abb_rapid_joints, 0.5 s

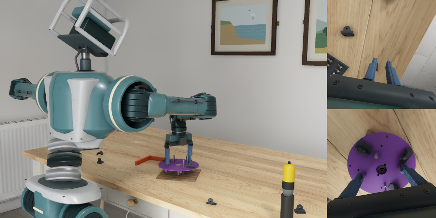R joints 84 11 -101 74 -92 76 -5, 506 -15 65, 1 1 -100, 93 -36 0, 99. L joints 83 92 -98 94 89 -75 96, 346 549 91, 0 -1 -100, -100 -7 0, 24. Torso joints 364. Base. Camera -771 -1121 543, 72 68 -14, 68 -73 0
T_ROB_R: MoveAbsJ [84.1,11.0,-101.3,73.6,-92.1,75.9,-5.5], vmax, fine, tool0;
T_ROB_R: g_MoveTo 99.3;
T_ROB_L: MoveAbsJ [83.2,92.5,-98.0,94.4,89.4,-75.2,96.1], vmax, fine, tool0;
T_ROB_L: g_MoveTo 23.5;
Set_torso [364.3];
Set_base [0.0,0.0,0.0];

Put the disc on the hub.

T_ROB_R: MoveAbsJ [84.4,11.1,-101.2,73.9,-92.0,76.2,-5.3], vmax, fine, tool0;
T_ROB_R: g_MoveTo 90.0;
T_ROB_L: MoveAbsJ [78.7,88.1,-100.0,77.6,94.4,-68.9,94.9], vmax, fine, tool0;
Set_base [0.1,-0.1,0.0];
